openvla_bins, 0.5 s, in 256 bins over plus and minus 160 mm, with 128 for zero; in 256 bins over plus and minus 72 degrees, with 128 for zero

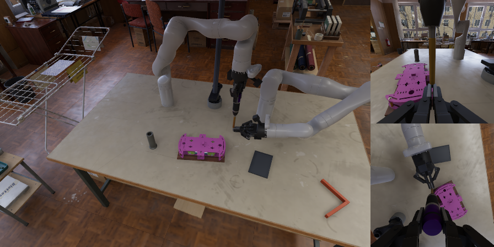R 244 -127 981, 7 72 69, -59 59 -55, 31. L 279 31 1124, -91 -3 42, 33 -68 66, 2. Camera 1712, -8 -72 -69

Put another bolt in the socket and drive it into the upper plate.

128 128 128 128 128 128 44 128 128 128 128 128 128 51
